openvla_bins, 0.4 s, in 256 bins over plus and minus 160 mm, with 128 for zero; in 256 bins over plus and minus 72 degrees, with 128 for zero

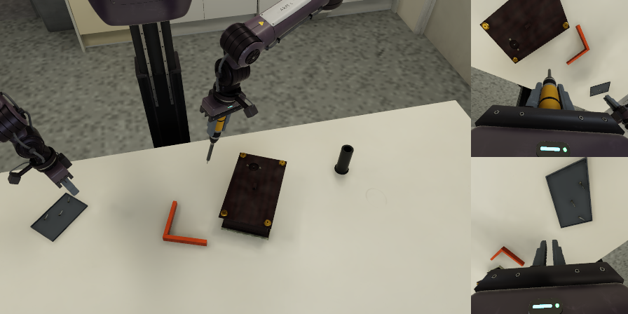R -473 94 1190, 25 63 73, -69 -41 60, 11. L -52 -78 1121, -21 61 76, -76 39 -52, 30. Base. Camera 1100, -1 -64 -77

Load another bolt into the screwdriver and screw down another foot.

79 152 161 123 83 105 25 174 93 159 126 142 116 0 128 128 128
